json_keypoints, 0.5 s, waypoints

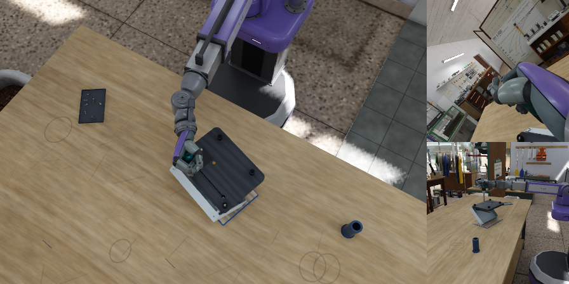R 772 271 342, 23 97 -2, 97 -23 9, 0, tips 36 66 101, 18 32 74, 6 29 74, -8 26 69, -20 27 71. Base. Camera 1023 477 1300, -33 -22 -92, -53 85 -2
{"arm": {"points": [744.1, 154.9, 344.9, 762.6, 273.8, 341.1, 782.0, 269.1, 343.0], "thumb": [35.6, 65.6, 100.9], "index": [18.3, 31.8, 74.1], "middle": [5.8, 28.8, 74.0], "ring": [-8.1, 26.0, 68.5], "little": [-19.5, 27.1, 70.5]}, "base": [0.0, 0.0, 0.000]}

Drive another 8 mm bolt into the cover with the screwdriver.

{"arm": {"points": [743.6, 154.9, 342.0, 762.4, 273.7, 337.0, 781.8, 269.0, 338.7], "thumb": [33.7, 66.7, 100.9], "index": [18.6, 31.4, 73.3], "middle": [6.0, 28.8, 73.8], "ring": [-8.8, 28.8, 52.8], "little": [-17.6, 26.1, 49.4]}, "base": [0.1, 0.0, 0.000]}
